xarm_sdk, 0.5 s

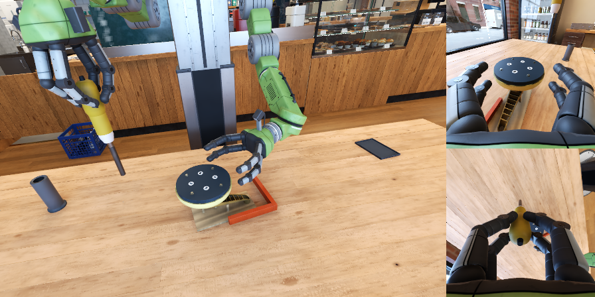R 569 -246 328, 0 2 -100, -89 45 1, 8, tips 19 -12 144, 18 12 144, -18 11 144, -18 -12 144. L 556 -10 134, 49 -86 -11, -87 -50 0, 110, tips 19 63 147, 18 -63 147, -18 -62 147, -18 62 147. Base. Camera 971 -53 437, -84 8 -53, 14 99 -7
right.set_servo_cartesian([569.0, -245.5, 328.4, 179.3, 1.2, -116.7])
right.set_gripper_position(51)
right.move_thumb(19.2, -11.6, 144.3)
right.move_index(18.4, 12.0, 143.8)
right.move_middle(-18.4, 11.0, 144.1)
right.move_ring(-18.4, -12.0, 144.2)
left.set_servo_cartesian([556.0, -10.0, 133.9, -179.1, -83.9, -61.1])
left.set_gripper_position(738)
left.move_thumb(18.5, 62.8, 146.7)
left.move_index(18.4, -62.7, 146.8)
left.move_middle(-18.4, -62.5, 147.1)
left.move_ring(-18.4, 62.4, 146.8)
base.move(0.0, 0.0, 0.0)

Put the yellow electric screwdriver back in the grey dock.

right.set_servo_cartesian([525.2, -359.1, 327.9, 179.4, 1.1, -130.5])
right.set_gripper_position(0)
right.move_thumb(17.2, 0.4, 139.3)
right.move_index(22.4, -9.0, 132.8)
right.move_middle(-14.4, -8.0, 134.1)
right.move_ring(-14.4, 9.0, 133.2)
left.set_servo_cartesian([555.5, -10.2, 133.9, -178.9, -83.8, -61.3])
left.move_thumb(18.5, 62.9, 146.7)
left.move_index(18.4, -63.3, 146.9)
left.move_middle(-18.4, -62.8, 147.0)
left.move_ring(-18.4, 62.8, 146.7)
